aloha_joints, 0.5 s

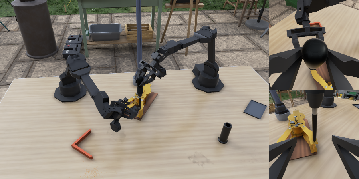R joints 28 41 68 62 95 -118, 394 -87 132, -63 66 -41, 70 71 6, 65. L joints 60 18 72 0 40 1, 362 -53 261, 38 -66 -65, -86 -51 1, 34. Camera 1282 -183 918, -79 9 -60, 11 99 0
[1.048, 0.313, 1.264, -0.004, 0.701, 0.011, 0.52, 0.494, 0.716, 1.190, 1.078, 1.665, -2.052, 0.98]

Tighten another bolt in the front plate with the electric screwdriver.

[1.048, 0.313, 1.271, -0.002, 0.695, 0.010, 0.37, 0.494, 0.716, 1.190, 1.078, 1.665, -2.052, 0.98]
